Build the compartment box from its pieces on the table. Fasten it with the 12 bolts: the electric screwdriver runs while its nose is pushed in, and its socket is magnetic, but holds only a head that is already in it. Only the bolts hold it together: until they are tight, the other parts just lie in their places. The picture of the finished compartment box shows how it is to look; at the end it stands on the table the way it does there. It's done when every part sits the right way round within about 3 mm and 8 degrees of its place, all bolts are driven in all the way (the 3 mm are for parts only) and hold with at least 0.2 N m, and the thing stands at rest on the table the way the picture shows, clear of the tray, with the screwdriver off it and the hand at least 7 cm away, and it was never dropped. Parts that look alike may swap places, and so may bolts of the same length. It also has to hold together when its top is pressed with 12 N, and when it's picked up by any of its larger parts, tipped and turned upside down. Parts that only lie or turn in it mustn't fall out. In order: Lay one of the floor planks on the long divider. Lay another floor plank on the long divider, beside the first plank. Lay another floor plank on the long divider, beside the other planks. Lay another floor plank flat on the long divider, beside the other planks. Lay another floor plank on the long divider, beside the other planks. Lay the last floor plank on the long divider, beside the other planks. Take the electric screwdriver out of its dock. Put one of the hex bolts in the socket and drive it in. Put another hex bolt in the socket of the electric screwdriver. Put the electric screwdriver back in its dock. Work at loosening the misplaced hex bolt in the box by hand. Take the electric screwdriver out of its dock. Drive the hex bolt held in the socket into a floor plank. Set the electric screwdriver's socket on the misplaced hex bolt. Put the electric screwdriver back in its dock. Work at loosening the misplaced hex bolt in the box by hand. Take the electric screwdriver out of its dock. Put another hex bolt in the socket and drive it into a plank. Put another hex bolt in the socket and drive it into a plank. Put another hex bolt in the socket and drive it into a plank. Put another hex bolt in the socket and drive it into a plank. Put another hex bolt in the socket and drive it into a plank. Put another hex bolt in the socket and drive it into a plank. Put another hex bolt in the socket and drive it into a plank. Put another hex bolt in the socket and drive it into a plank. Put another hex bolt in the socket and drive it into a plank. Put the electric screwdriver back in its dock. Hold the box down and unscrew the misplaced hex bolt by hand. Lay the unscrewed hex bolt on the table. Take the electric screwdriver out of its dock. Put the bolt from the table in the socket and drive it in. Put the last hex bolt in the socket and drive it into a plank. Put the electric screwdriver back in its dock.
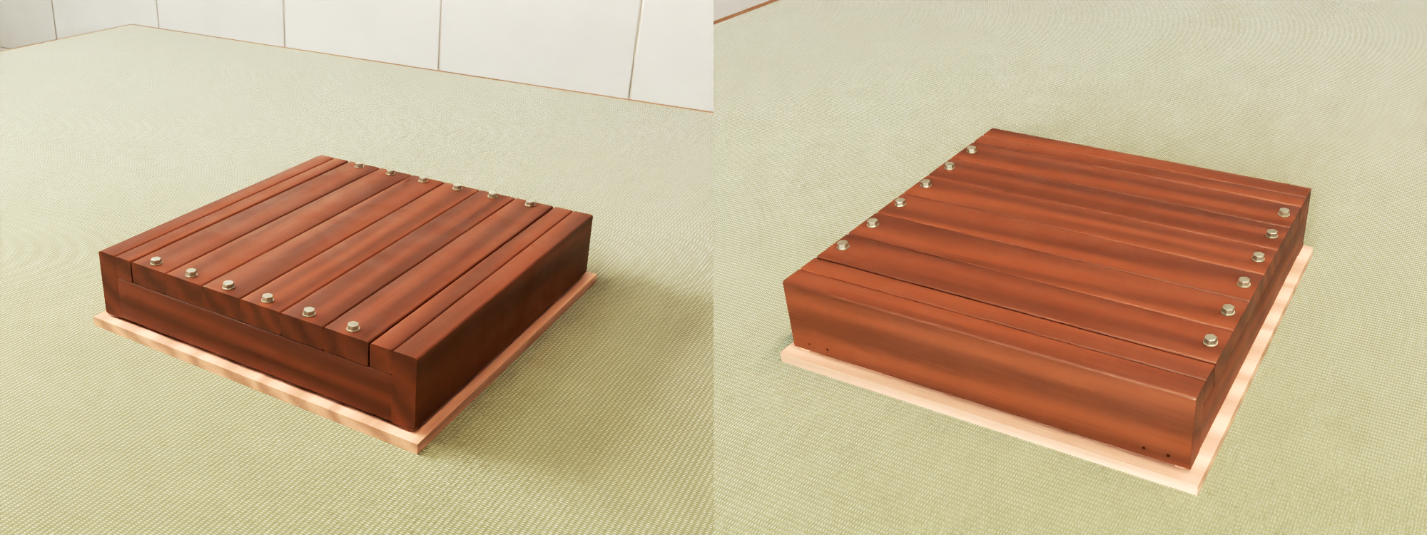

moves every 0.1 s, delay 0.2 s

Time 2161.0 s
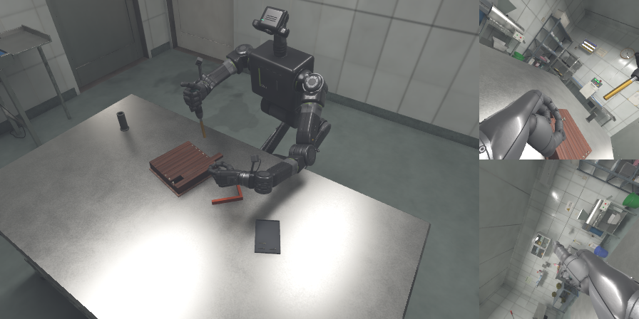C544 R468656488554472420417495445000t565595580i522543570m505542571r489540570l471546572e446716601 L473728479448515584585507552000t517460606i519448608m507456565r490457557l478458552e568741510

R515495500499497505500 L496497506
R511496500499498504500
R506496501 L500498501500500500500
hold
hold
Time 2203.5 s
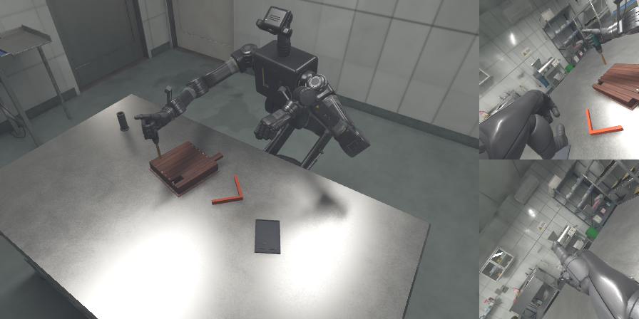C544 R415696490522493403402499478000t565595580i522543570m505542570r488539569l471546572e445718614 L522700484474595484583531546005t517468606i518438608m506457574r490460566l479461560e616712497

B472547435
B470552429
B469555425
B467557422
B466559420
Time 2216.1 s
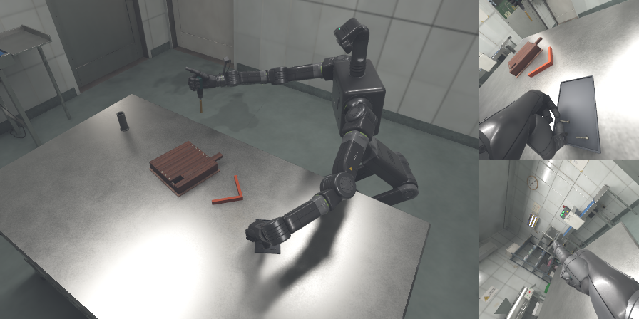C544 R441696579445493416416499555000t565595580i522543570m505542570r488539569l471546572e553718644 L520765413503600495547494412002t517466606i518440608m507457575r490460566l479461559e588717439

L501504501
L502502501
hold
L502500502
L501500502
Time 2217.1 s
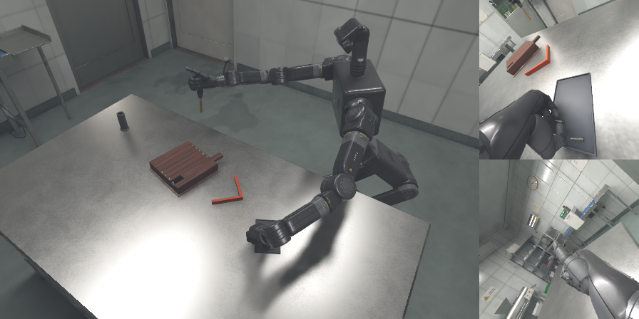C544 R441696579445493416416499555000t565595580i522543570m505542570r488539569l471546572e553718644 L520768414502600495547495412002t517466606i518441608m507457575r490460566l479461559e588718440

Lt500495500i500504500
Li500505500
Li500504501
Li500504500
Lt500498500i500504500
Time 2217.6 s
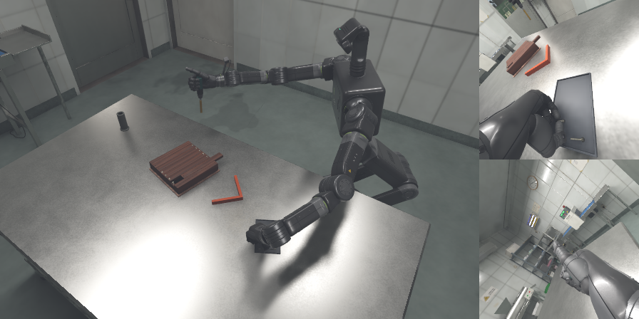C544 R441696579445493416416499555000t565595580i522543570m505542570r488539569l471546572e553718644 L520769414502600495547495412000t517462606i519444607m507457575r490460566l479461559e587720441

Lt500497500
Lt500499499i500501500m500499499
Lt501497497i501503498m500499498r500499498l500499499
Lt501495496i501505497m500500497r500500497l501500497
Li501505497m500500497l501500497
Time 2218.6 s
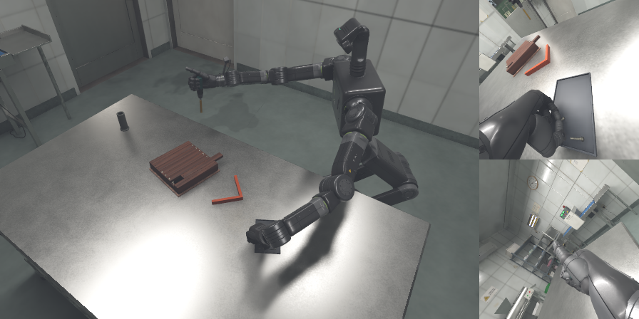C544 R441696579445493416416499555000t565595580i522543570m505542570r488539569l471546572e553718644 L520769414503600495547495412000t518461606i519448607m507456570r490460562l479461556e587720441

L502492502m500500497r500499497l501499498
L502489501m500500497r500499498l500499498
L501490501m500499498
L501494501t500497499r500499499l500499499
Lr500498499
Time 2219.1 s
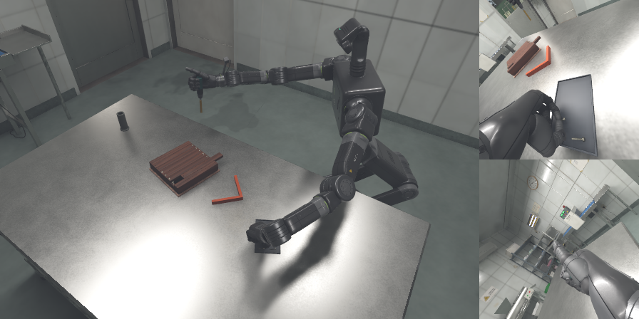C544 R441696579445493416416499555000t565595580i522543570m505542570r488539569l471546572e553718644 L520766414502600495547495412000t518460606i520448608m507456565r490459558l479460552e588719440

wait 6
Lr500500501
hold
hold
hold
Ll500500501
hold
L502497501
R504496498500499500500 L502491501
R506493495 L502483501
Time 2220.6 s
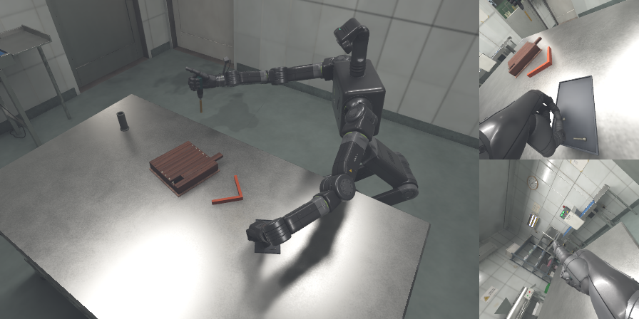C544 R441696579445493416416499555000t565595580i522543570m505542570r488539569l471546572e553718645 L520765414502600495547495412000t518460606i520448608m507455564r490457557l478459552e588719440

R508491493500498501500 L500477504501500500500
R509490492500498501500 L498474508502500499500
R510489492499498501500 L495475515504498497500
R511487491499497501500 L492476522506497495500
R512487489500497502500 L489480531508496493500
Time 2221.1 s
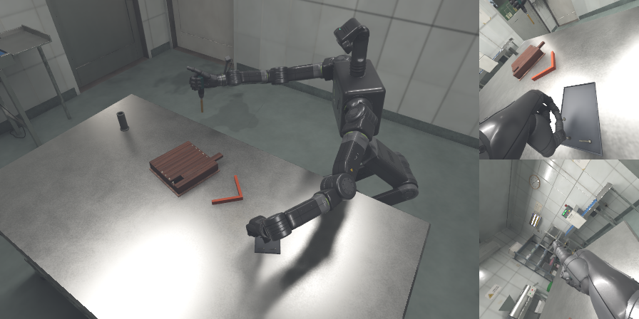C544 R443694577447492415415498553000t565595580i522543570m505542570r488539569l471546572e553718645 L520759414503600496547495412000t518460606i520448608m507455564r490457557l478459552e587716440

R512487489500497502500 L486484537510495492500
R513487488499496501500 L485488541512495491500t501497499
R514485487499496501500 L486489542512494491500
R515484487499496502500 L486490543512494491500
R515483486499496502500 L485490544513494491500
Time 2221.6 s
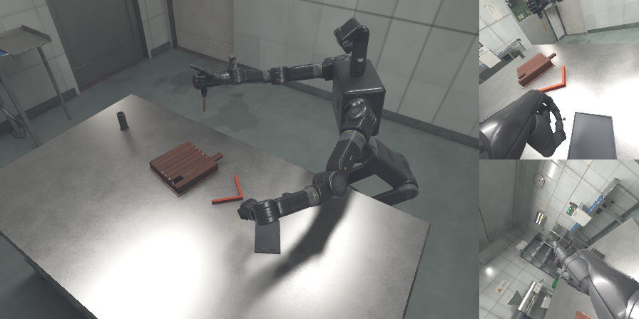C544 R449688570452489413412497548000t565595580i522543570m505542570r488539569l471546572e553718645 L513749431515598513553503415000t518460606i520448608m507455564r490457557l478459552e580716444

R514484487499496502500 L484490544513494491500
R514484486499496502500e497494498 L485490544513494491500
R514484487499496502500 L486490544513494491500
R515483487500496502500 L486490545513494491500
R515484487500496502500 L486490545512494491500e490509514
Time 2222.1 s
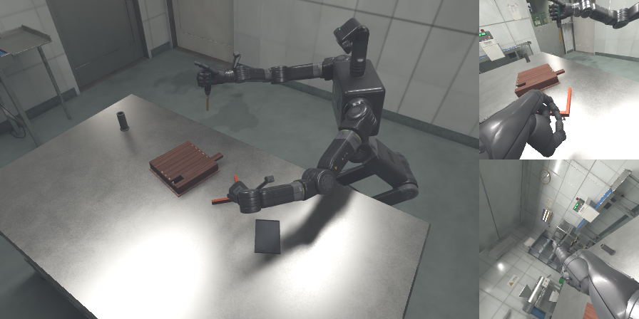C544 R456680563459486410410495542000t565595580i522543570m505542570r488539569l471546572e552717644 L505744453528589536563511423000t518460606i520448608m507455564r490457557l478459552e572720451

R515485486499497502500 L486491545512494491500
R514486486499497502500 L486492544513494491500
R513485486499496502500 L485491543513494491500
R513485487499496502500 L485490542512494491500
R514485487499496502500e497492497 L486489542512494491500
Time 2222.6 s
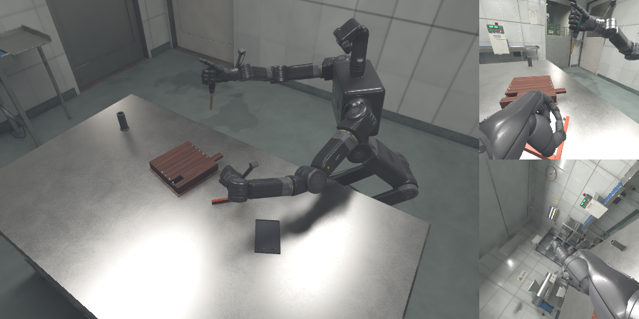C544 R463673555465483408407492537000t565595580i522543570m505542570r488539569l471546572e551715643 L497739477536573558573516434000t518460606i520448608m507455564r490457557l478459552e566726459

R515485487499496502500 L487490542513494491500
R514484487500496502500 L486490543513494491500
R514485487500497501500 L486490544512494491500
R514485488499497501500 L486490544512493491500
R514485488499496502500 L485491544512493491500
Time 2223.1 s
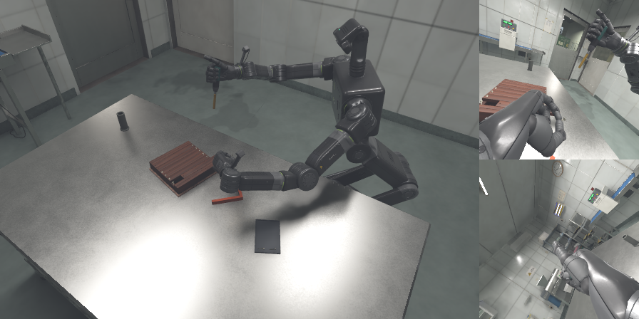C544 R470666548472480406405490530000t565595580i522543570m505542570r488539569l471546572e550712641 L489734499540551576582517446000t518460606i520448608m507455564r490457557l478459552e562732469

R513485489499496502500 L485491544513494491500
R512486490500497502500 L486490544513494492500
R512489491500497501500 L487491544512494491500
R511490492500497501500 L488492540511494492500
R510490492499498502500 L490493535509495493500
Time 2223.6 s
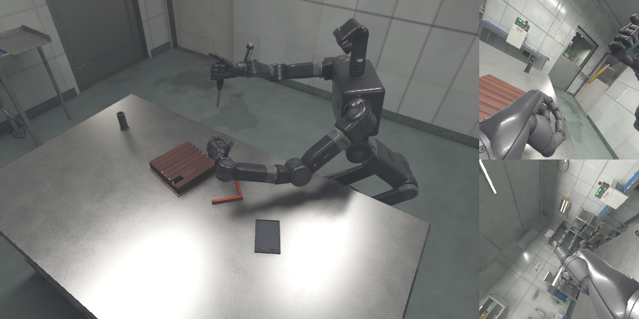C544 R476660542478478405404488525000t565595580i522543570m505542570r488539569l471546572e549710638 L481730520538529588589514457000t518460606i520448608m507455564r490457557l478459552e559739481

R508491494499498502500 L492495525507496495500
R506493495 L495496517505498497500
R505494497 L498498509503498498500
R505495497500499500500e499494500 L500498504501499499500
R504496498
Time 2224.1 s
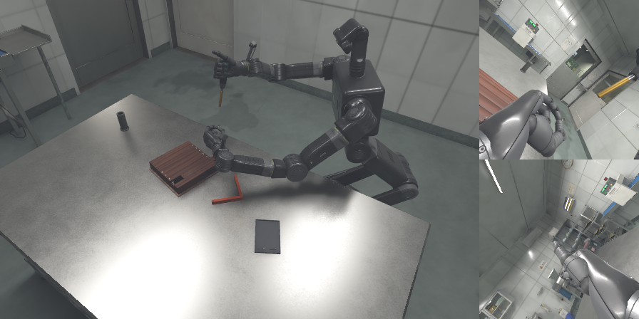C544 R480655538482476405403486521000t565595580i522543570m505542570r488539569l471546572e548709635 L474726537532509594594509467000t518460606i520448608m507455564r490457557l478459552e558742491

hold
L502499501
hold
Lt501498499
R502498501
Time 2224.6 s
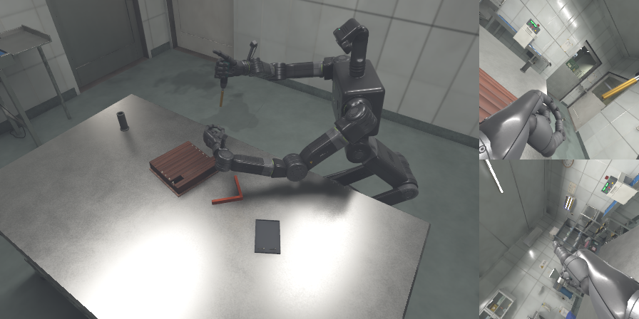C544 R481654536483476404403486520000t565595580i522543570m505542570r488539569l471546572e548708635 L474726538532507595594509468000t518460606i520448608m507455564r490457557l478459552e558743492

hold
hold
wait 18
Lt500497499
R500501501500503500500 L501497501
R497504500500508499500
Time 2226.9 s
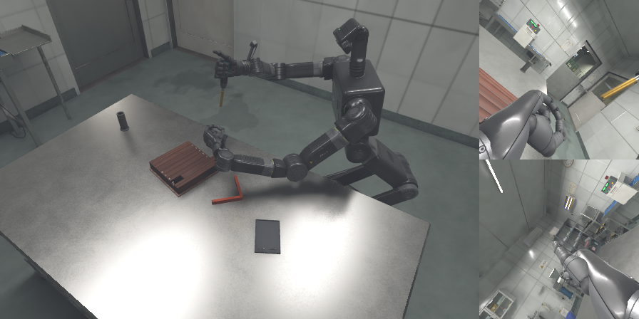C544 R481654536483476404403486520000t565595580i522543570m505542570r488539569l471546572e548708635 L474726538532507595594509468000t519461606i520448608m507455564r490457557l478459552e558743492

R494508499499513497500 L502496501
R492509500498515496500 L503495501
R491511500498517496500e503518473 L502495502
R492510501498517496500e502510476 L502496502
R492511501498518495500e501503479
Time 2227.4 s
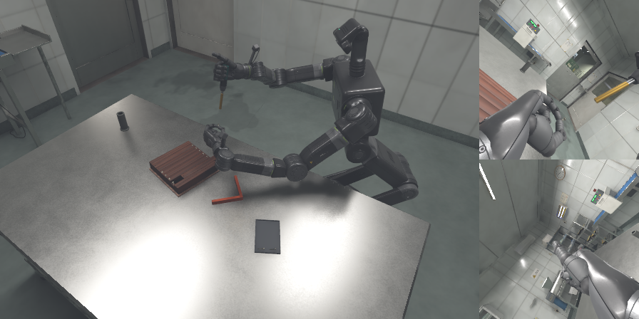C544 R478658536468475409407490535000t565595580i522543570m505542570r488539569l471546572e548715628 L474725538532507595594509468000t518460606i520448608m507455564r490457557l478459552e558743492

R492512502497518495500e499496482
R492512502497518496500e498492484 L501498501t500498499
R492511502498517496500e498489484
R493510502499514497500e498488487
R496510502499511497500e498487491
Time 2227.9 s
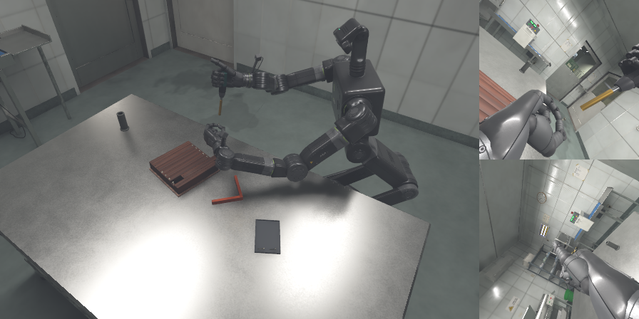C544 R472665537440475424422499562000t565595580i522543570m505542570r488539569l471546572e549716618 L475724539532507595594509468000t518460606i520448608m507455564r490457557l478459552e558743492

R498508502499508498500e498489495
R499505500
Rm500501496e498495499
hold
hold
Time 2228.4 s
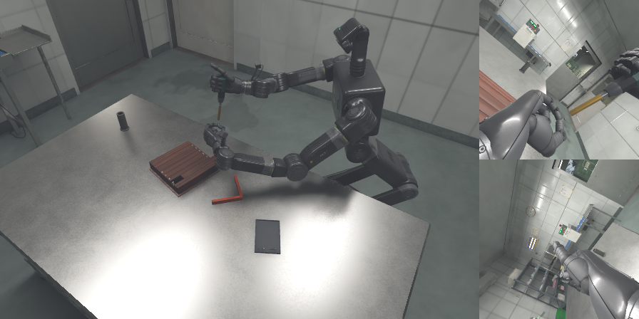C544 R469670538426476437434503575000t565595580i522543570m505542570r488539569l471546572e548711614 L474724539532507595594509468000t518461606i520448608m507455564r490457557l478459552e558742492

R502498501500500499500
hold
hold
R501499501
hold
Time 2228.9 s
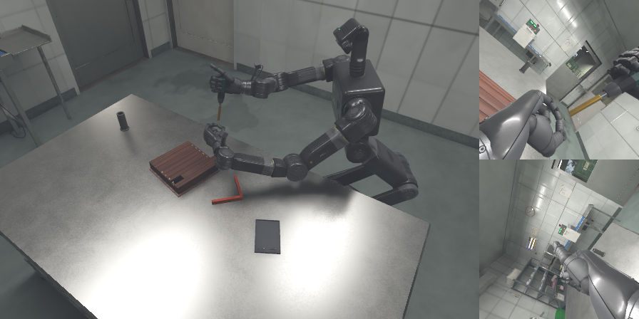C544 R469670538426477437434503575000t565595580i522543570m505542570r488539569l471546572e548710614 L474724539532507595594509468000t518461606i520448608m507455564r490457557l478459552e558743492

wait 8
Li500504497
hold
hold
hold
hold
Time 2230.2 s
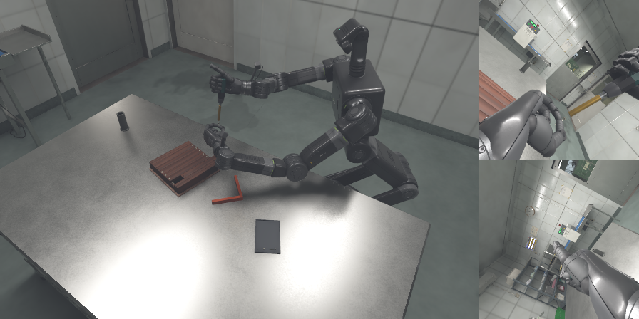C544 R469670538426477437434503575000t565595580i522543570m505542570r488539569l471546572e548711614 L474724539532507595594509468000t518461606i519448608m507455564r490457557l478459552e558743492

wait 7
L501496501
L500494501
L500493502
L501493502
L501494502
L501495501
hold
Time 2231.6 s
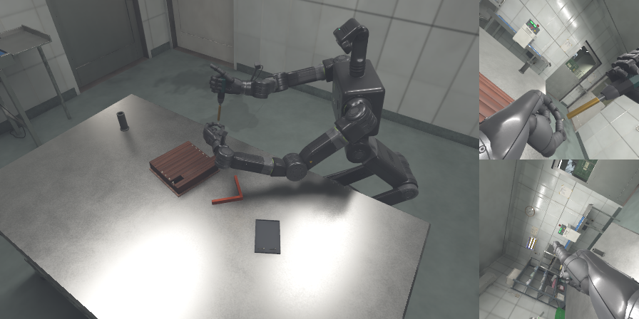C544 R469670538426477437434503575000t565595580i522543570m505542570r488539569l471546572e548711614 L474723539532507595594509468000t518461606i519448608m507455564r490457557l478459552e558742492

Lt499498499
hold
hold
hold
hold
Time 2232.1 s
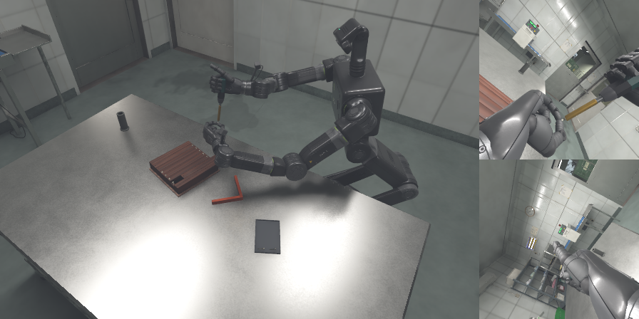C544 R469670538426477437434503575000t565595580i522543570m505542570r488539569l471546572e548711614 L474721539532507595594509468000t518461606i519448608m507455564r490457557l478459552e557742492

L502499502
hold
hold
hold
L502498501
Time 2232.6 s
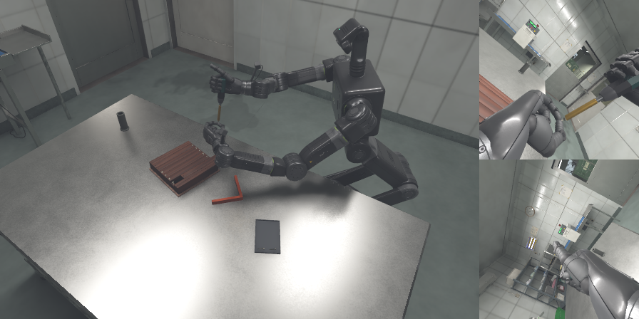C544 R469670538426477437434503575000t565595580i522543570m505542570r488539569l471546572e548711614 L474722539532507595594509468000t518461606i519448608m507455564r490457557l478459552e557742492

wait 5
L501497501
L501495502
L501495502
hold
L502497501
hold
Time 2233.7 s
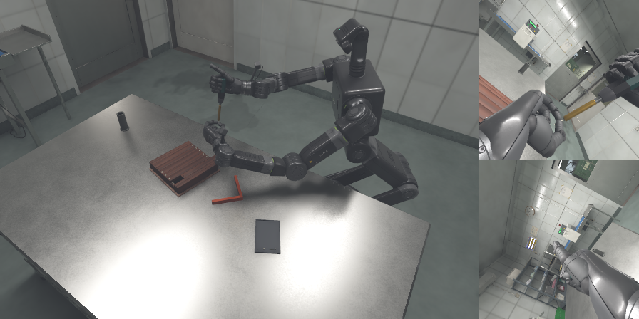C544 R469670538426477437434503575000t565595580i522543570m505542570r488539569l471546572e548711614 L474721539532507595594509468000t517461606i519448608m507455564r490457557l478459552e557742492

L502499501
L501501500
L501504500
L500506499
L500508499
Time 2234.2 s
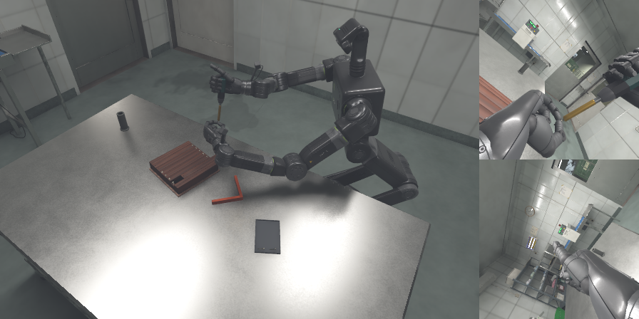C544 R469670538426477437434503575000t565595580i522543570m505542570r488539569l471546572e548711614 L474721539532507595594509468000t517461606i519448608m507455564r490457557l478459552e557742492

L500509498t501497499
L500509499
L500507499
hold
hold
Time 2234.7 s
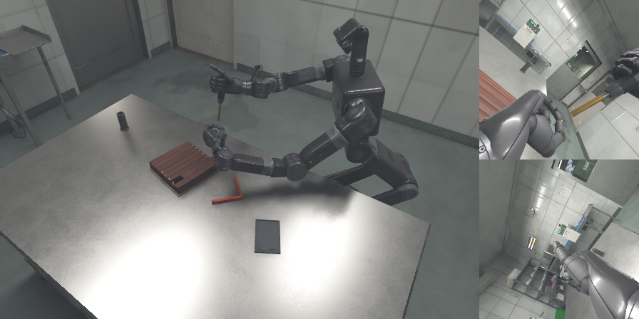C544 R469670538426477437434503575000t565595580i522543570m505542570r488539569l471546572e548711614 L474726538532507595594509468000t517461606i519448608m507455564r490457557l478459552e558742492

hold
hold
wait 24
L502496501
L502494502
L502493503499501500500
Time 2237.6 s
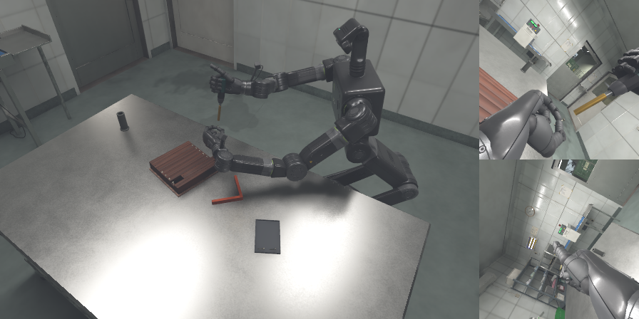C544 R469670538426477437434503575000t565595580i522543570m505542570r488539569l471546572e548711614 L474727538532507595594509468000t517461606i519448608m507455564r490457557l478459552e558742492

L502492503499502500500
L501492503
L501492503500501500500
L502493503500501500500
L502493502500501500500
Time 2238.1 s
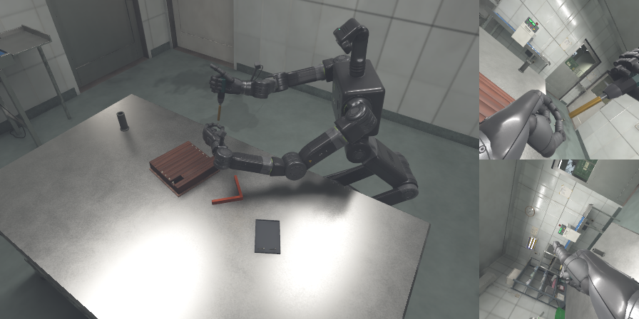C544 R469670538426477437434503575000t565595580i522543570m505542570r488539569l471546572e548711614 L474724539533508594594508466000t517461606i519448608m507455564r490457557l478459552e557741492

L502494502
hold
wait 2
Lt501498499
hold
hold
